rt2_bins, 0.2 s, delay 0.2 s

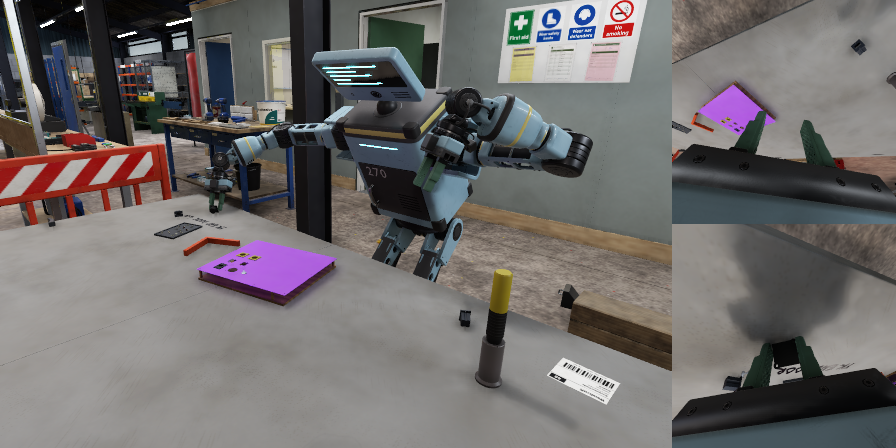R 449 -672 20, 38 28 -88, -51 86 6, 33. L 422 359 293, 36 -22 -91, 52 86 0, 49. Base. Camera 1261 911 523, -66 -68 -32, -72 70 0

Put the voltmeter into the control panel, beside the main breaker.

0 128 128 140 128 128 128 255 128 128 128 128 128 128 141 128 128 128
